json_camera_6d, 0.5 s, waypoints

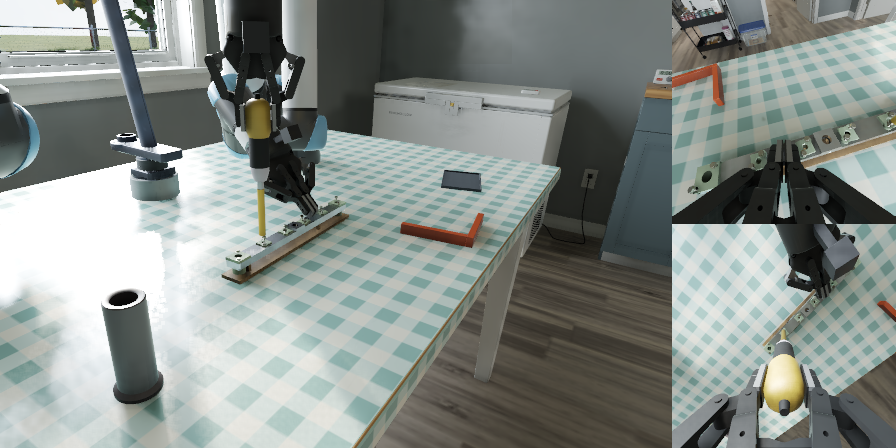R -111 -157 641, -2 92 39, 98 -6 20, 36. L -54 -38 822, 56 80 -22, -72 35 -60, 2. Camera 342, 3 -92 -39
{"right": {"position": [-0.111, -0.157, 0.641], "rotation": [-0.207, -0.384, 0.900, 0.978, -0.061, 0.199], "gripper": 0.036}, "left": {"position": [-0.054, -0.038, 0.822], "rotation": [0.399, -0.494, -0.772, -0.723, 0.349, -0.596], "gripper": 0.002}}

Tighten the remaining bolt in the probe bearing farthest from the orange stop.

{"right": {"position": [-0.111, -0.157, 0.641], "rotation": [-0.207, -0.384, 0.900, 0.978, -0.061, 0.199], "gripper": 0.024}, "left": {"position": [-0.053, -0.033, 0.823], "rotation": [0.399, -0.488, -0.776, -0.722, 0.354, -0.594], "gripper": 0.006}}
